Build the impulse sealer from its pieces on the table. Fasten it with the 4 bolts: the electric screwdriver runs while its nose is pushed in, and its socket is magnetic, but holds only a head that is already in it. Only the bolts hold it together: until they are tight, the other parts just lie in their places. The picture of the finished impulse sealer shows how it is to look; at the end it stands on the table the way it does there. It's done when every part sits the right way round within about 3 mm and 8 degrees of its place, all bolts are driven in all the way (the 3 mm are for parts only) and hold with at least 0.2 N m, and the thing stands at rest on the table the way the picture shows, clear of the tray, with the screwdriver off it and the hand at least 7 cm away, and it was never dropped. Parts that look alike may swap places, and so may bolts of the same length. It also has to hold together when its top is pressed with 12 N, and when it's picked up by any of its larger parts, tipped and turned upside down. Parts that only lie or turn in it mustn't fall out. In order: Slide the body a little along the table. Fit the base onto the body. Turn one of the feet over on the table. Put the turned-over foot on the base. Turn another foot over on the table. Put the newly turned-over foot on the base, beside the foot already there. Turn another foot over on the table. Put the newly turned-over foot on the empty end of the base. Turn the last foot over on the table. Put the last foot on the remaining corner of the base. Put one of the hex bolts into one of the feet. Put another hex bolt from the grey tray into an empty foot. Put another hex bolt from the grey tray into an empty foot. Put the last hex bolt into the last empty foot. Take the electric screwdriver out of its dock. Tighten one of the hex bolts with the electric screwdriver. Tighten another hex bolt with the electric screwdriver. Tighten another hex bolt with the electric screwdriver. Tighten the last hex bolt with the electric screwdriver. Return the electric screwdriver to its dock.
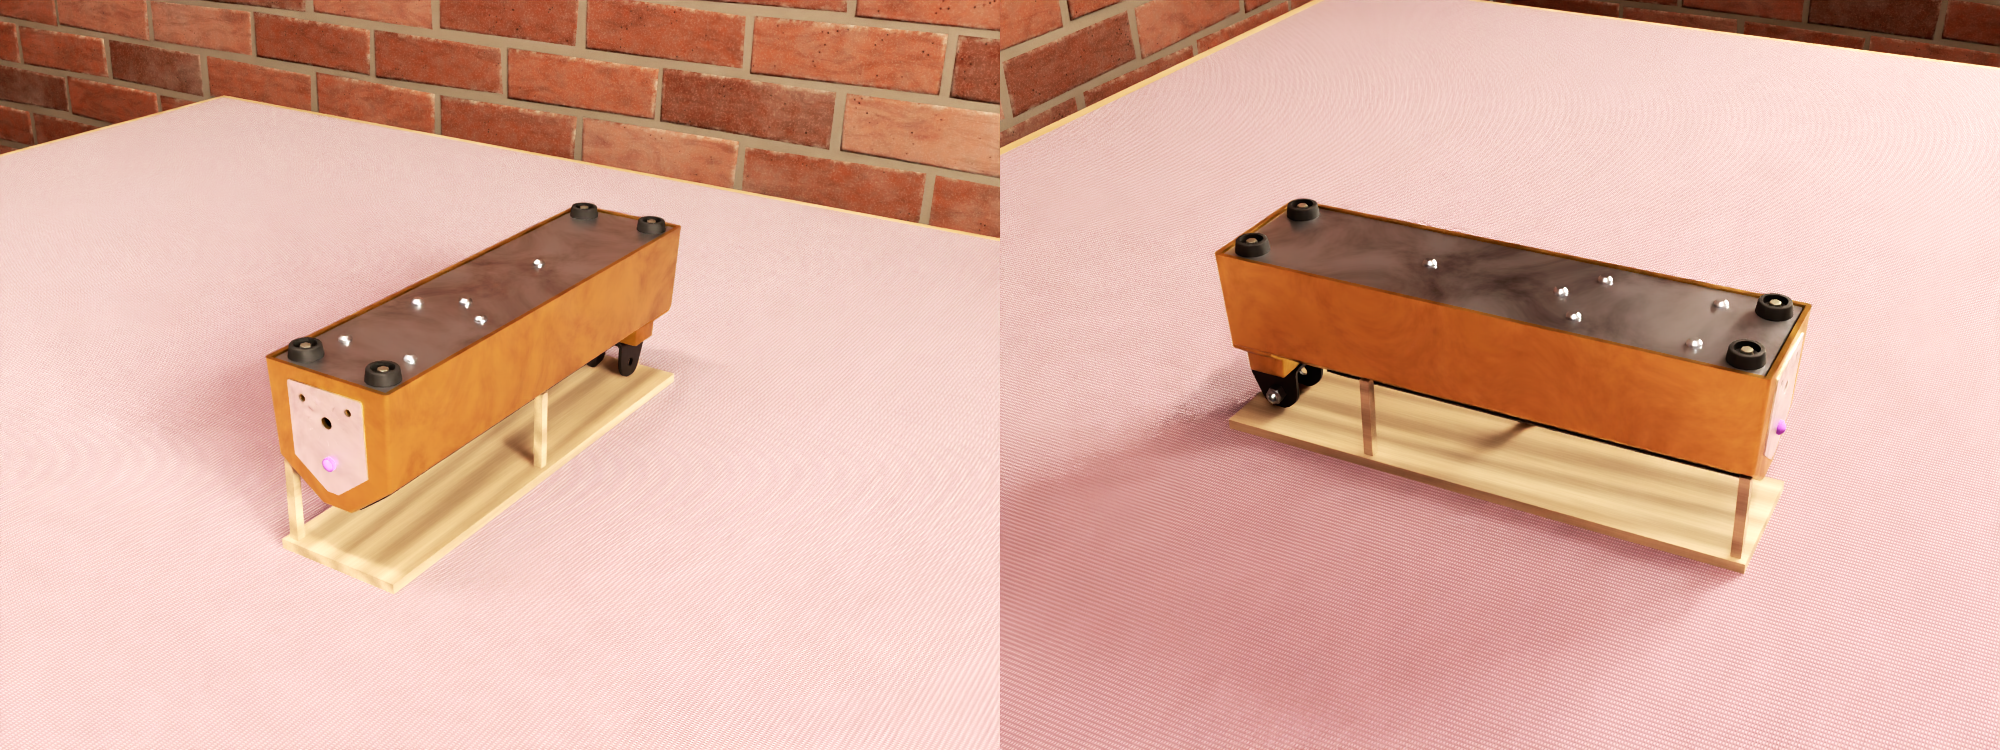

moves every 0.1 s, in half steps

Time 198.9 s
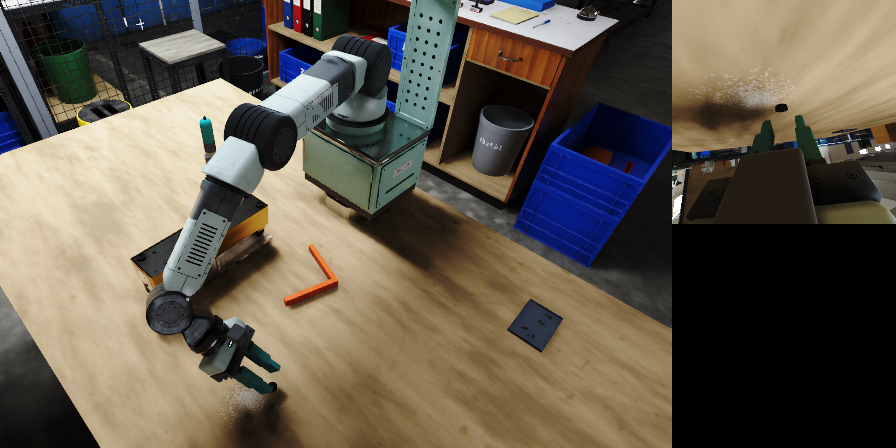C544 R481693342569571484523500597028e474605410

R511522497
R508520497
R507518498
R501512499
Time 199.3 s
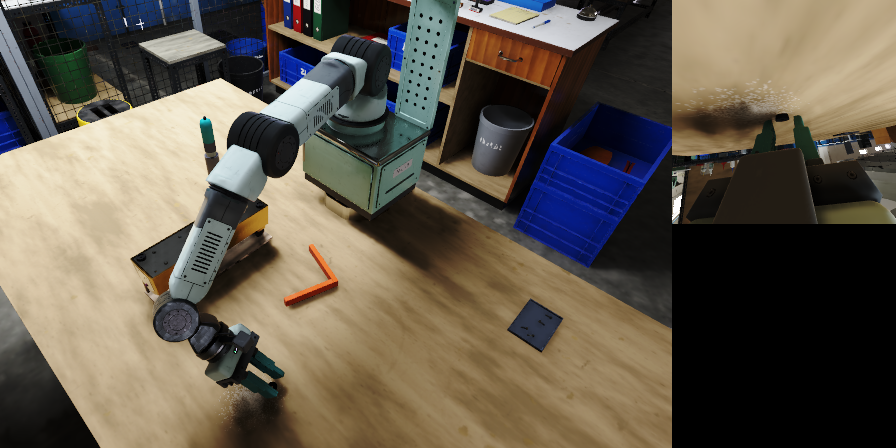C544 R483697341569571484523500597028e475609410

hold
R500502500
R500500500500500500496
hold
R500500500
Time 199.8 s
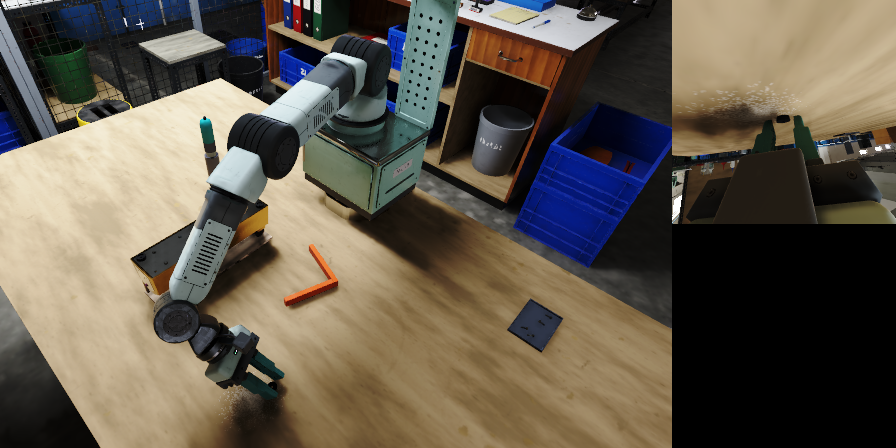C544 R483697341569571484523500597025e475610410

R500500500500500500496
hold
R500500500500500500496
hold
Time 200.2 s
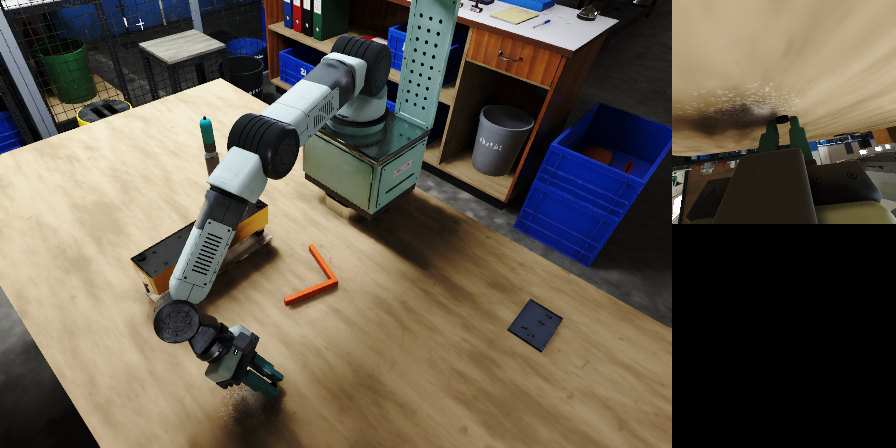C544 R483697341569571484523500597019e475610410

R500500500500500500496
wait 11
R501498501
R501494501500500503500
R500492500502500510500
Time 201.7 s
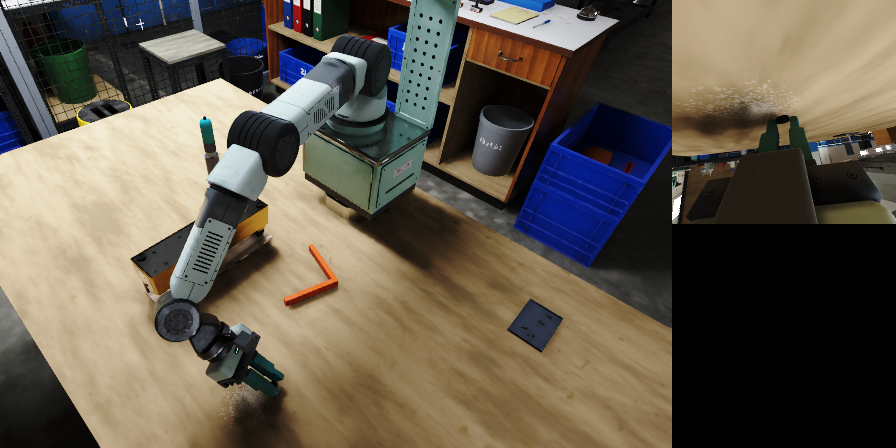C544 R483697341568571484523500597018e475608410

R497494500505500515500
R497500500508500524500e535460483
R494502500508500532500
R494502500507498537500
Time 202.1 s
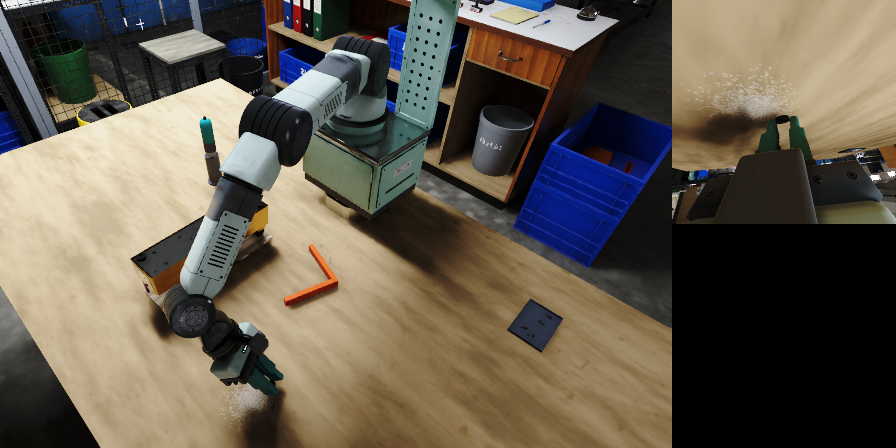C544 R482696341553584488523500597018e481600406

R492504503508500538500
R492504503508500538500
R493502502510500536500
R493502502511500538500
